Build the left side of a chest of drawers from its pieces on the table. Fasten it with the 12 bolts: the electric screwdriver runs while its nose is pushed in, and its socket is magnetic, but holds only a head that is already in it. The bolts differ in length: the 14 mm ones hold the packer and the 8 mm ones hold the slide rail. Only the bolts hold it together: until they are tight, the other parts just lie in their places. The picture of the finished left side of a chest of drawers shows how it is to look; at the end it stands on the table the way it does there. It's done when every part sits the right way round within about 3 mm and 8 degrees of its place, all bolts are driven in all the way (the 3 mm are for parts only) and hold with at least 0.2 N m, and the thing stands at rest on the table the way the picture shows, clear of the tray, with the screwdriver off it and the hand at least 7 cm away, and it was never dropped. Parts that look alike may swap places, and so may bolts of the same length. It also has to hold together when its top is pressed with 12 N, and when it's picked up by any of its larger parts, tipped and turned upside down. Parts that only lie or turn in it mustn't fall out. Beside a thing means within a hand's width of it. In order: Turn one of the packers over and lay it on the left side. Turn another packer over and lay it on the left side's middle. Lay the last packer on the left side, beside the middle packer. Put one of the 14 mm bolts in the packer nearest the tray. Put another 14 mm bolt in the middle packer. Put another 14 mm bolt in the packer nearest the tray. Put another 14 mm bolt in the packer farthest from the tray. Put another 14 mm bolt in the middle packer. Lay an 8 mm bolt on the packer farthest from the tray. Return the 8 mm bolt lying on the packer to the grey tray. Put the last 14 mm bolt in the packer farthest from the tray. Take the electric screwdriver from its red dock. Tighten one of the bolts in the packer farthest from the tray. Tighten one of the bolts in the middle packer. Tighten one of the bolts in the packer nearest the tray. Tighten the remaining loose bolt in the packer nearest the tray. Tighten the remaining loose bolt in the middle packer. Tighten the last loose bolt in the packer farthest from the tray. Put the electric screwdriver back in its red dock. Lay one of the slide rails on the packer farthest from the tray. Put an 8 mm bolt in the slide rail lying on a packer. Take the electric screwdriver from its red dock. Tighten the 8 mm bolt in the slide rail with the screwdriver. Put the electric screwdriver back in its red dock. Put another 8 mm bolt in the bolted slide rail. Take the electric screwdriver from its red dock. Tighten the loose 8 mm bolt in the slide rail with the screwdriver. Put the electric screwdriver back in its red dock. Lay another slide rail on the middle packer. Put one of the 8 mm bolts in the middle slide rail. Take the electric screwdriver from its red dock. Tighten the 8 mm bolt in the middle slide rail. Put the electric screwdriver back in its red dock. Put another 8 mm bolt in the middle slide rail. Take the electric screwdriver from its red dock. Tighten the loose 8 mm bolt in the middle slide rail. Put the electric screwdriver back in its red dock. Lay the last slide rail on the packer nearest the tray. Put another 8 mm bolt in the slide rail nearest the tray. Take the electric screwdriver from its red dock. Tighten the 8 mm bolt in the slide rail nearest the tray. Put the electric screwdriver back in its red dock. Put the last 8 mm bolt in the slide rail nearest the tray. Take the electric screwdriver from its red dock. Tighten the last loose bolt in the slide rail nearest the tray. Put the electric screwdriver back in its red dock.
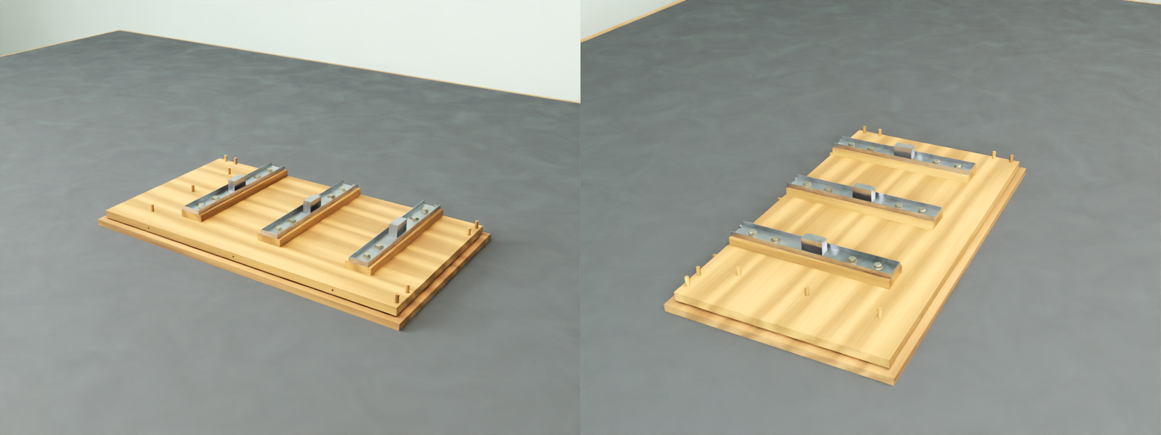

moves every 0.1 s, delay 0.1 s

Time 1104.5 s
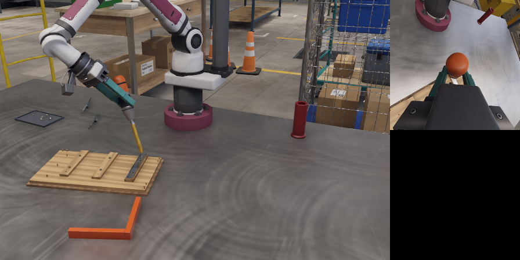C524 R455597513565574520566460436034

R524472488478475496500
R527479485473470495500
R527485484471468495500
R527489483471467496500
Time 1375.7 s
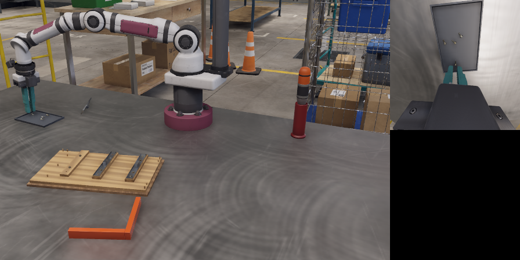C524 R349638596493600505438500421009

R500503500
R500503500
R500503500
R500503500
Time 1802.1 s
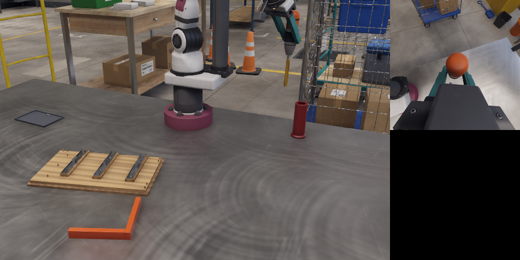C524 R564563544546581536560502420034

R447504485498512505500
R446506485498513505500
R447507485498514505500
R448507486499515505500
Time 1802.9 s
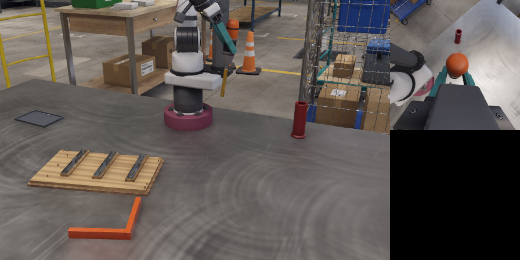C524 R519569531549587510519501402034

R448508485499517503500
R449507486499516502500
R447506487498516501500
R446505487498517501500
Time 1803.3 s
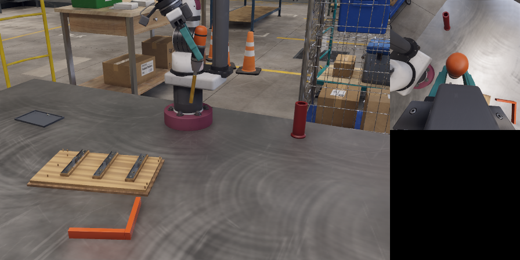C524 R496571525550587496494499400034

R448505487499517501500
R449506486499517500500
R449506487499517499500
R448507488499516499500
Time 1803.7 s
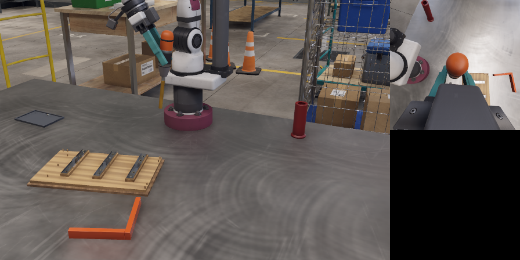C524 R474573520549585482469498405034

R447508487498515499500
R446509486498515498500
R445509486498515498500
R445510486498514498500
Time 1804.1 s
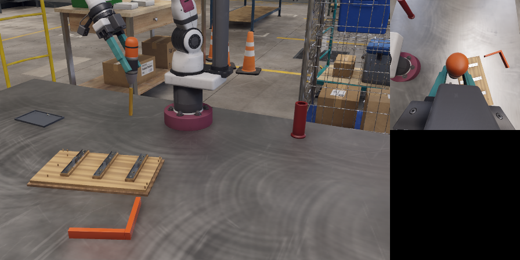C524 R451577514547583470449498414034

R446511486498514497500
R447514486498513497500
R449518487498512498500
R455524489499510498500
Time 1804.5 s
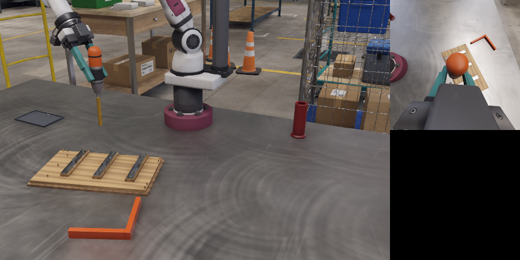C524 R429584508546580460435499424034

R469531492499508498500
R483533495499506499500
R492525498499504500500
R498516501
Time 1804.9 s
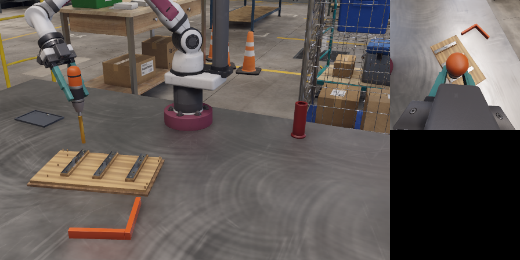C524 R423595506545578457430500428034

R500509501
R500504500
hold
hold
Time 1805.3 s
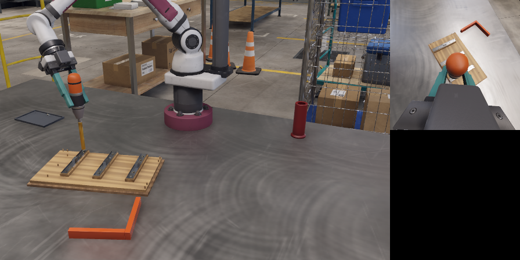C524 R423597507544578456430500429034

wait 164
R501500503498500501500
R501501508496500503500
R502502510495500504500
R502501510496500504500
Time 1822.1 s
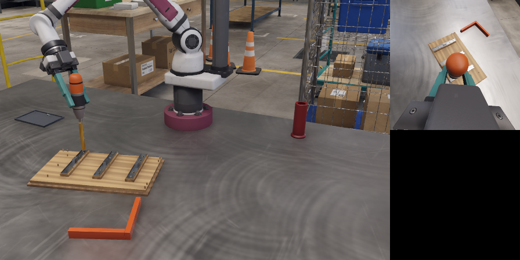C524 R423598509541578452430493429034

R502501508497500503500
R502500505498500502500
hold
R501499501
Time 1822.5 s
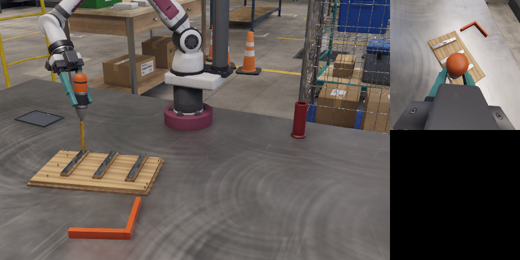C524 R424599511538578450430489429034

hold
R500499500499500500500
hold
hold
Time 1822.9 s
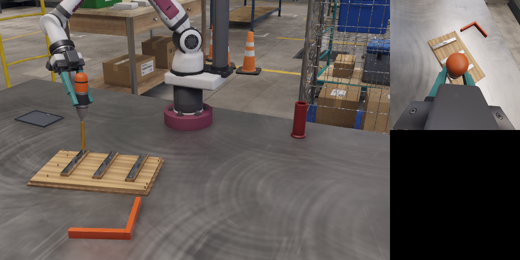C524 R424599511538577449430488429034

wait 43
R500500500
hold
R500500500
hold
R500500500
hold
R500500500
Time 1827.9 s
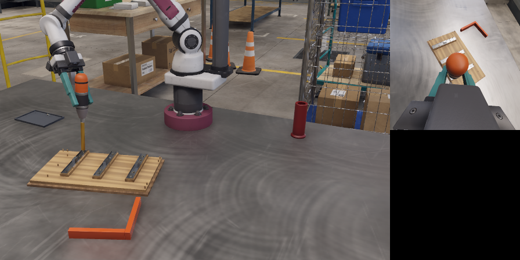C524 R424599511538577449430488429034

R500500501
R500500501
R500500501
hold
R500500500
R499501500
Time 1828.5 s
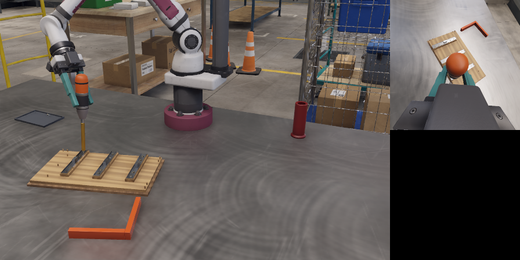C524 R424600512538577449430488429034

R499501500
R500501500
hold
R500500500
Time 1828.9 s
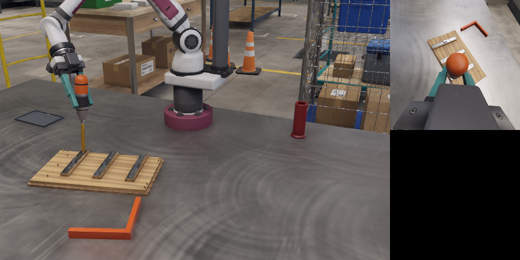C524 R424600512538577449430488429034

hold
hold
hold
hold
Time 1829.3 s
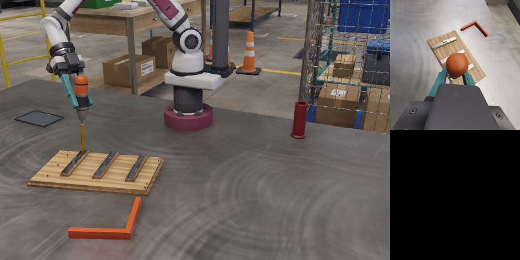C524 R424600512538577449430488429034

hold
hold
hold
R499500499501500500500
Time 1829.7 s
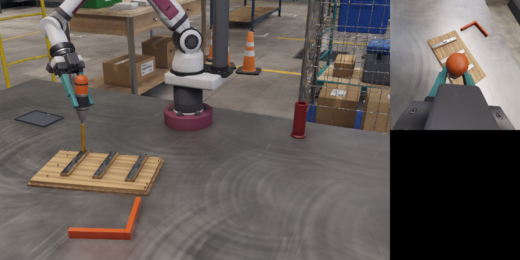C524 R424600512538577449430488429034

R497500498502500499500
R496500497503500498500
R497500497503500498500
R497500497503500498500
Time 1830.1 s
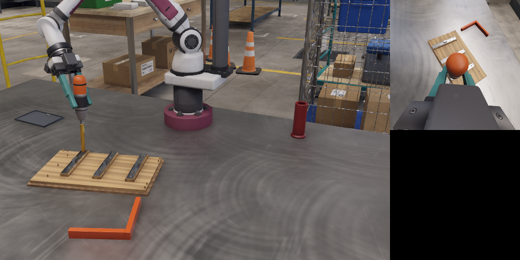C524 R423600510541577452430493429034

R497500496504501498500
R497500496504500498500
R497500497503500498500
hold
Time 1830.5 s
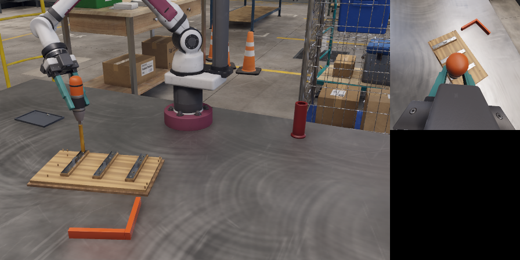C524 R422600509544578456430499429034

R499500500
R499501500501500500500
R499503500
R500504500
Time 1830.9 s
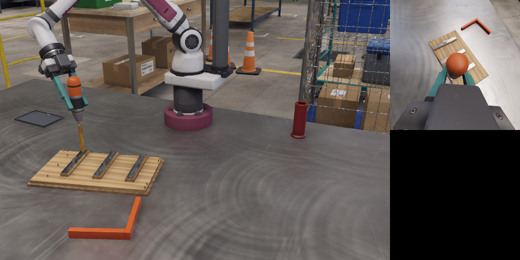C524 R421600508545578456430500429034

R500504500
R500504500
R500504501
R500504501
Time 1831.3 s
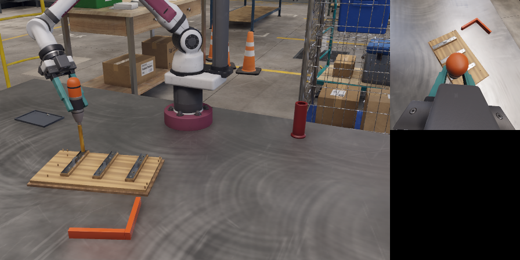C524 R421601509544578456430500429034

hold
R501504500
hold
hold
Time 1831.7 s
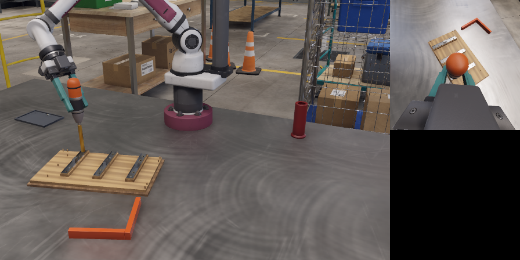C524 R421601508544578456430499429034

R500503499
hold
R500504500
hold
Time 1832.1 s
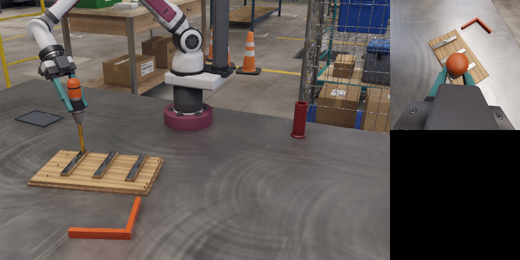C524 R421601508544578456430500429034

hold
R501503500
hold
hold
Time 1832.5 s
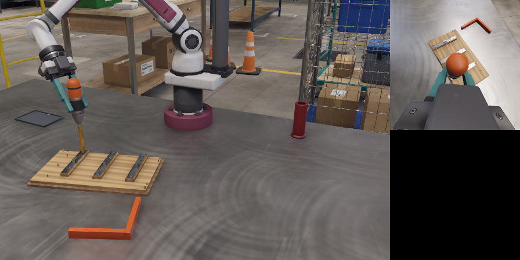C524 R421601508544578456430500429034

hold
hold
hold
hold
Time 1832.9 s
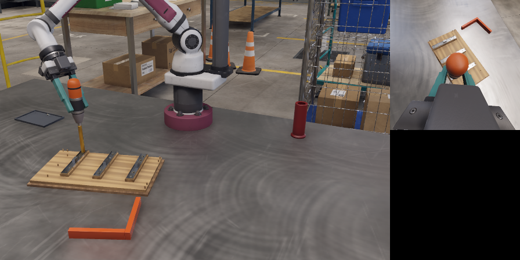C524 R421601508544578456430500429034

hold
hold
hold
R500504500
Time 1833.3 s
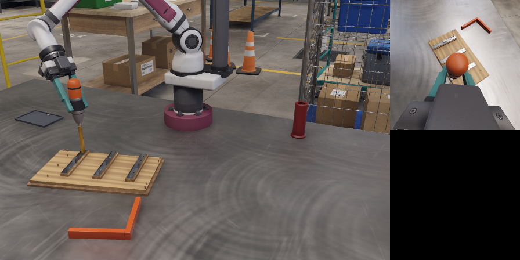C524 R421601508544578456430500429034

hold
hold
hold
R500503501
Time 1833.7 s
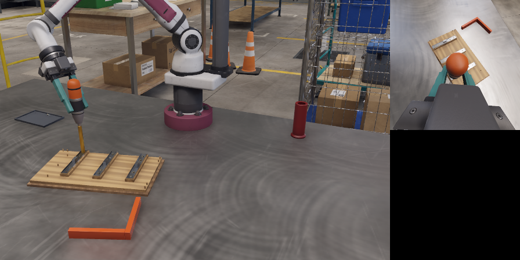C524 R421602508544578456430500428034

R500504501
hold
hold
R501504500
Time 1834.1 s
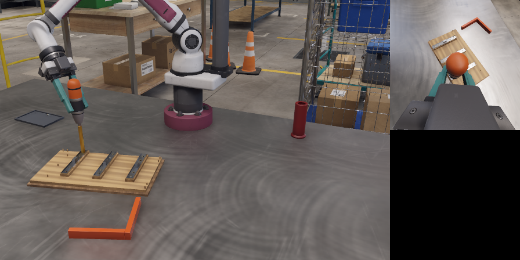C524 R421602509544578456430499429034

hold
hold
hold
hold
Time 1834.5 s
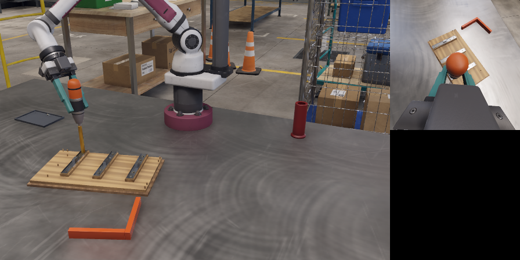C524 R421602508544578456430499429034

hold
hold
hold
hold
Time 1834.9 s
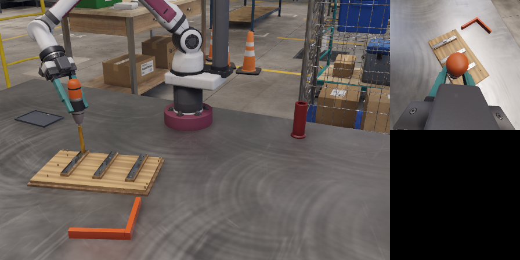C524 R421602508544578456430499429034

hold
hold
hold
hold
